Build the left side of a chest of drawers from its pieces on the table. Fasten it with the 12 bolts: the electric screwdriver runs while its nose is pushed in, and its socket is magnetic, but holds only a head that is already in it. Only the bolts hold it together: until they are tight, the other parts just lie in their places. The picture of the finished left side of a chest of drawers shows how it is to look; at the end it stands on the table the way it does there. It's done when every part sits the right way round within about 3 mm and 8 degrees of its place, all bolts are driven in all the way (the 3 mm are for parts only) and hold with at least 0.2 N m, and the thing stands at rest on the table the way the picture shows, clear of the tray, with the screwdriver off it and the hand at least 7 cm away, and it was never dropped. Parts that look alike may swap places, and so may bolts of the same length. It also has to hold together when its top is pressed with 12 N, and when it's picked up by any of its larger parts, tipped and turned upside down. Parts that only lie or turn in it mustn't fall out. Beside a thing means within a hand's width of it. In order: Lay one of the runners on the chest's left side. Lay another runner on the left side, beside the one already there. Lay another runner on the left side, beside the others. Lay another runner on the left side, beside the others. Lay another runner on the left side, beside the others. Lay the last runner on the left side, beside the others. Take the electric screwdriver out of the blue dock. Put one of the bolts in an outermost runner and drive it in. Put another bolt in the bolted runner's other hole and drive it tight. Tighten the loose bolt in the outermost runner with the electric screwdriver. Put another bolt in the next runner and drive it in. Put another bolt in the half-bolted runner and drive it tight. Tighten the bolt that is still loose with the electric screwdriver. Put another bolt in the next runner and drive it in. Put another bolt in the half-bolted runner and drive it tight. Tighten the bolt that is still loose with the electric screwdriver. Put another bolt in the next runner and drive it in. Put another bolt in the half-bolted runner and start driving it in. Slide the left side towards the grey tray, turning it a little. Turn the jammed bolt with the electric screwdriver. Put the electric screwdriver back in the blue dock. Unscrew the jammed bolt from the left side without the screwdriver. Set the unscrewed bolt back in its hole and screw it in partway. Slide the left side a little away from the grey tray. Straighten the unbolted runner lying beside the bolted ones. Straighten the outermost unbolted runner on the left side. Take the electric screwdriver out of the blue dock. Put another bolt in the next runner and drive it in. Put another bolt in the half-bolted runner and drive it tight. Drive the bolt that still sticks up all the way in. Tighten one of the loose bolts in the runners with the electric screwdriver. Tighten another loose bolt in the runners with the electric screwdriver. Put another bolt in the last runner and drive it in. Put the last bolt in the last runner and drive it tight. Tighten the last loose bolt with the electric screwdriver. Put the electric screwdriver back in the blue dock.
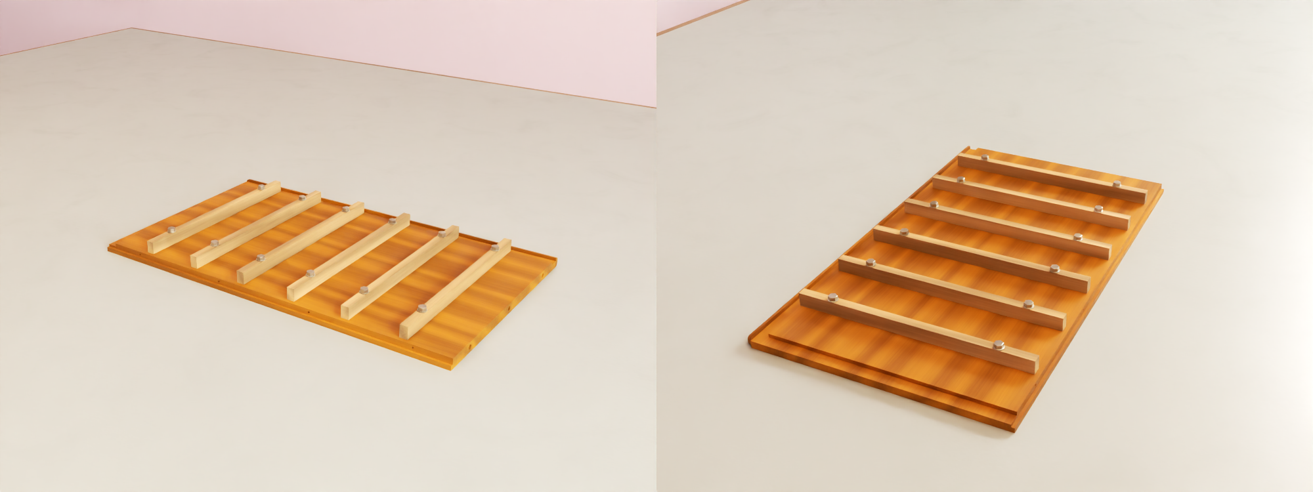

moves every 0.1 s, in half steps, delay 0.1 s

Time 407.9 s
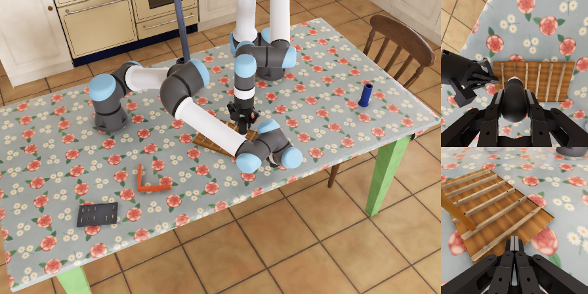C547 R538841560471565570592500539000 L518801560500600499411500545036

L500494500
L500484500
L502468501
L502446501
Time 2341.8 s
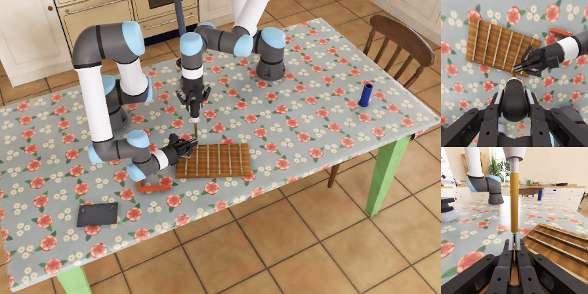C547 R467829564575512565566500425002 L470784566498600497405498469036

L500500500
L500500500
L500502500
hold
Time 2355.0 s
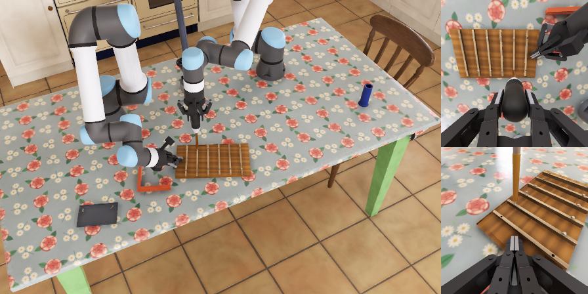C547 R451841550558564550566500425000 L470798566498600497400498497036

L499506502
hold
L500502500
L500502500
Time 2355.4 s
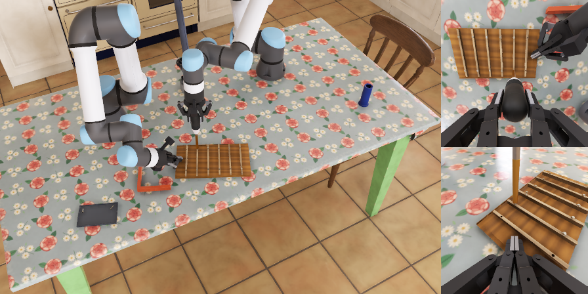C547 R451841550558564550566500425000 L470800566498600497400498497036

hold
L501502498
hold
L503502499
L501500503
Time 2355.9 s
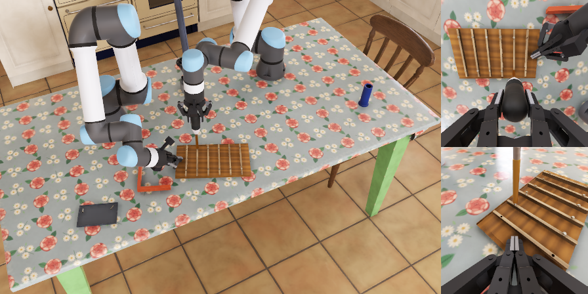C547 R451841550558564550566500425000 L470800566498600497400498497036

L501500503
L498500504
hold
L497500501
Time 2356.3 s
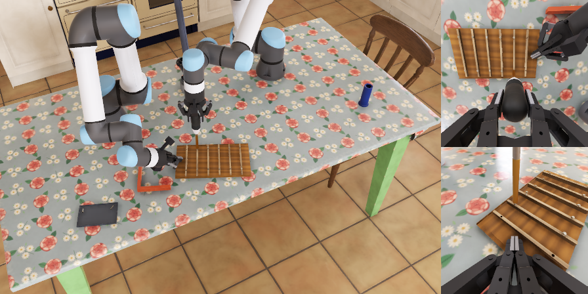C547 R451841550558564550566500425000 L470800566498600497400498497036

L498500499
L496500498
L499500497
L502500496
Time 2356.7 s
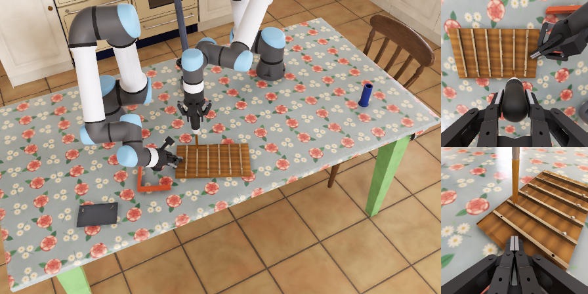C547 R451841550558564550566500425000 L470800566498600497400498497036

hold
L503500499
L502500501
L499500502
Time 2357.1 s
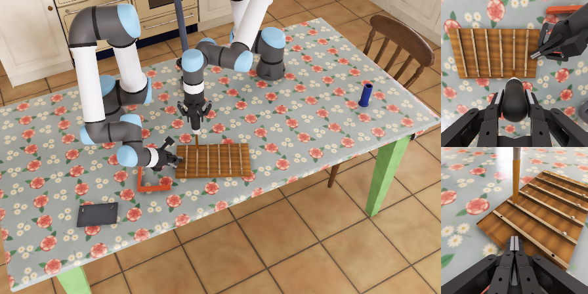C547 R451841550558564550566500425000 L470800566498600497400498498036

L499500502
hold
hold
hold
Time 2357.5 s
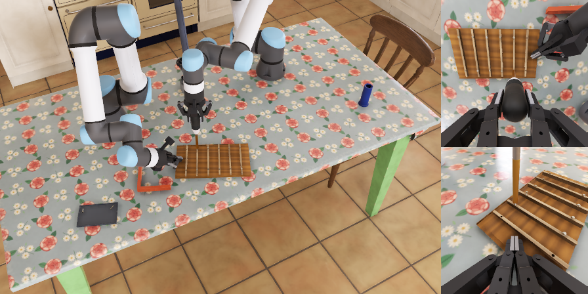C547 R451841550558564550566500425000 L470800566498600497400498497036

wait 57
L500502500
L500506500
L500508500
L500508500
L500508500
L500510500
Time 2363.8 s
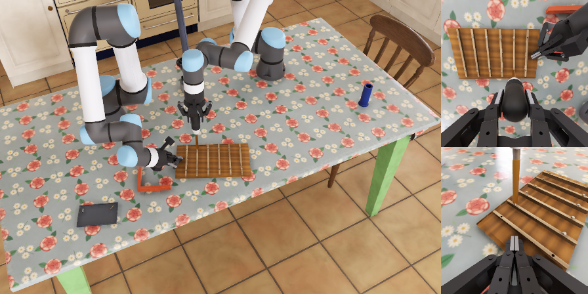C547 R451841550558564550566500425000 L470800566498600497400498497036

hold
hold
L500510500
hold
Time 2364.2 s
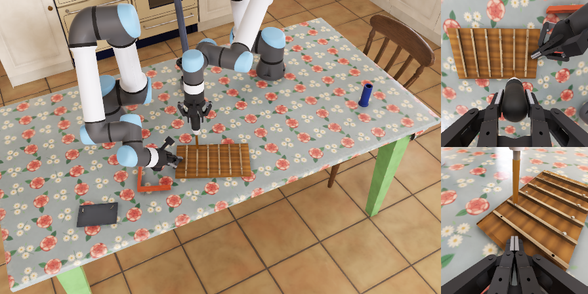C547 R451841550558564550566500425000 L470801566498600497400498497036

hold
hold
L499510502
hold
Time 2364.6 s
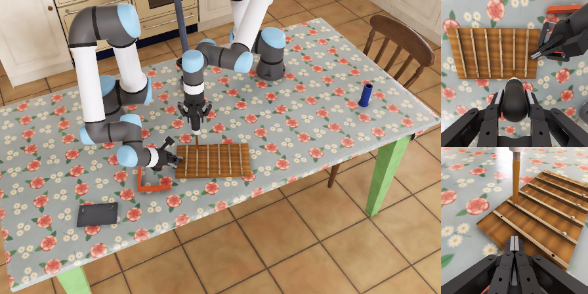C547 R451841550558564550566500425000 L470801566498600497400498497036

L500510500
L500510500
hold
hold
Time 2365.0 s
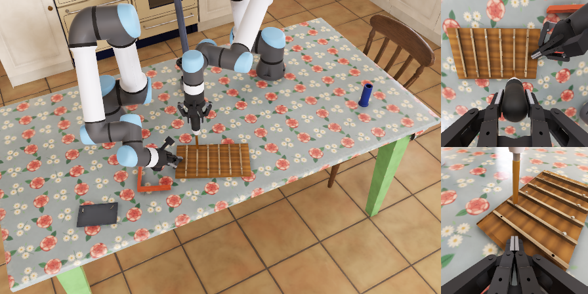C547 R451841550558564550566500425000 L470801566498600497400498497036

L500510500
hold
L500510500
hold
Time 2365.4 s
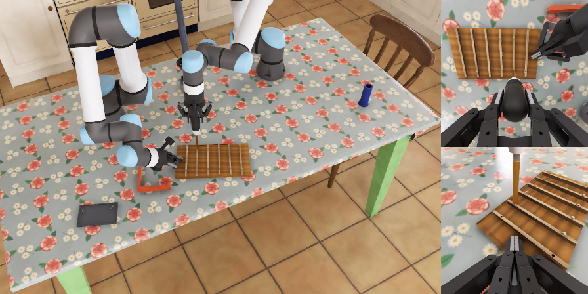C547 R451841550558564550566500425000 L470801566498600497400498497036

L500512500
hold
L500510500
hold
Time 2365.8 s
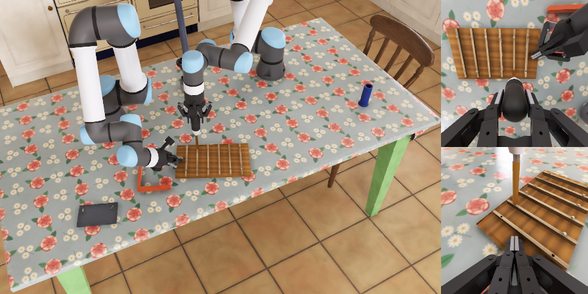C547 R451841550558564550566500425000 L470801566498600497400498497036

hold
L499510502
hold
L500510500
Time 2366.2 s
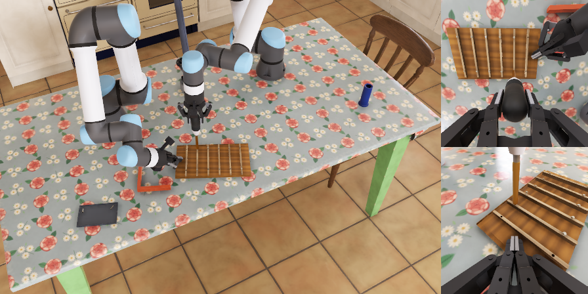C547 R451841550558564550566500425000 L470802566498600497400498497036

hold
L500510500
hold
hold
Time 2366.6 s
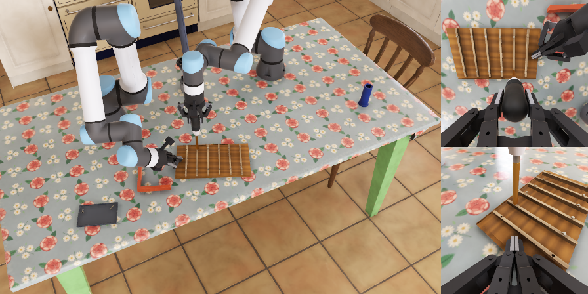C547 R451841550558564550566500425000 L470802566498600497400498497036

L500512500
hold
L500510500
hold
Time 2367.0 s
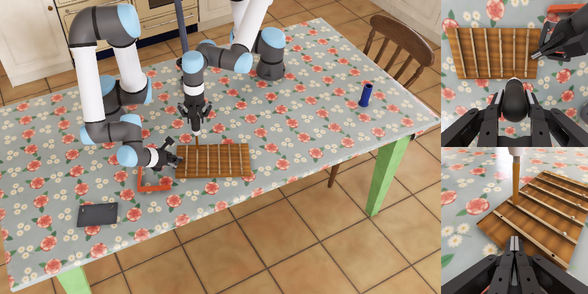C547 R451841550558564550566500425000 L470802566498600497400498497036

hold
L499510502
hold
L500510500
